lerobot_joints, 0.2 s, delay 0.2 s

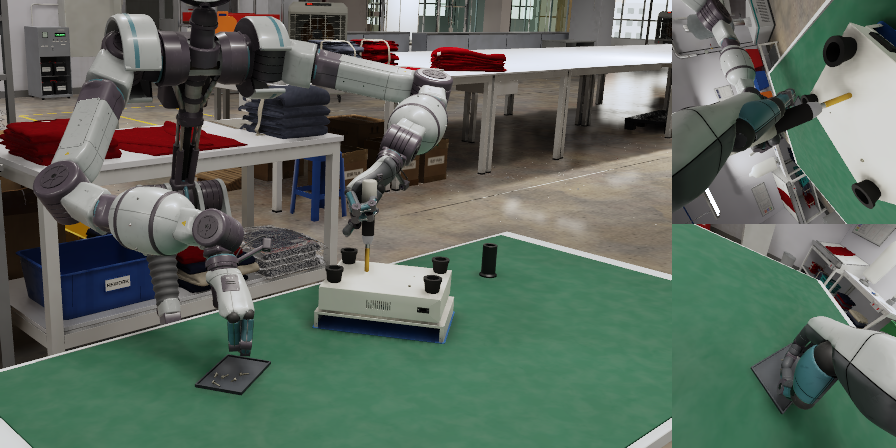R joints 67 31 -54 78 24 -65 59, 875 -208 32, 2 7 -100, 96 -28 0, 0, tips 24 50 133, 28 66 135, 9 55 85. L joints 93 59 -88 107 100 -20 -106, 771 156 241, 86 -22 -45, 33 93 18, 0, tips 83 -118 98, 31 -53 101, 7 -52 91. Torso joints 500. Base. Camera 2296 -789 715, -84 47 -26, 48 88 3
{"right_j1.pos": 66.6, "right_j2.pos": 31.3, "right_j3.pos": -54.0, "right_j4.pos": 77.6, "right_j5.pos": 24.4, "right_j6.pos": -65.1, "right_j7.pos": 58.5, "right_grip.pos": 0, "right_thumb_x.pos": 24.1, "right_thumb_y.pos": 49.6, "right_thumb_z.pos": 132.8, "right_index_x.pos": 27.7, "right_index_y.pos": 65.9, "right_index_z.pos": 135.0, "right_middle_x.pos": 9.0, "right_middle_y.pos": 54.6, "right_middle_z.pos": 84.5, "left_j1.pos": 92.7, "left_j2.pos": 59.5, "left_j3.pos": -88.1, "left_j4.pos": 106.8, "left_j5.pos": 99.9, "left_j6.pos": -19.6, "left_j7.pos": -106.5, "left_grip.pos": 0, "left_thumb_x.pos": 83.4, "left_thumb_y.pos": -118.4, "left_thumb_z.pos": 97.7, "left_index_x.pos": 31.0, "left_index_y.pos": -53.1, "left_index_z.pos": 101.5, "left_middle_x.pos": 6.9, "left_middle_y.pos": -52.3, "left_middle_z.pos": 91.4, "t1.pos": 499.9, "forward.pos": 0.0, "left.pos": 0.0, "turn_left.pos": 0.0}

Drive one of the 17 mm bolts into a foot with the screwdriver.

{"right_j1.pos": 66.7, "right_j2.pos": 31.4, "right_j3.pos": -53.9, "right_j4.pos": 77.7, "right_j5.pos": 24.4, "right_j6.pos": -65.2, "right_j7.pos": 58.5, "right_grip.pos": 0, "right_thumb_x.pos": 24.2, "right_thumb_y.pos": 51.0, "right_thumb_z.pos": 132.3, "right_index_x.pos": 28.0, "right_index_y.pos": 64.4, "right_index_z.pos": 134.2, "right_middle_x.pos": 8.9, "right_middle_y.pos": 54.6, "right_middle_z.pos": 84.4, "left_j1.pos": 93.2, "left_j2.pos": 59.7, "left_j3.pos": -88.6, "left_j4.pos": 107.2, "left_j5.pos": 99.5, "left_j6.pos": -18.8, "left_j7.pos": -106.3, "left_grip.pos": 0, "left_thumb_x.pos": 82.9, "left_thumb_y.pos": -118.3, "left_thumb_z.pos": 98.4, "left_index_x.pos": 31.4, "left_index_y.pos": -53.0, "left_index_z.pos": 94.7, "left_middle_x.pos": 7.2, "left_middle_y.pos": -54.0, "left_middle_z.pos": 84.9, "t1.pos": 499.4, "forward.pos": 0.0, "left.pos": -0.1, "turn_left.pos": 0.0}
